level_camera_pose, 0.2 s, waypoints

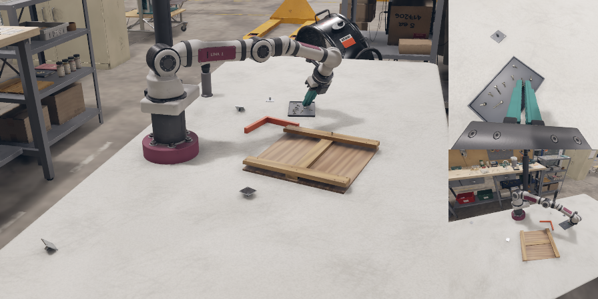R 281 640 1808, -24 82 53, 91 0 41, 6. Camera 1419, -1 41 91, 100 4 0
R570660702476582553591500541006

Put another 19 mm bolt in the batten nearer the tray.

R570656702477582552591500541000
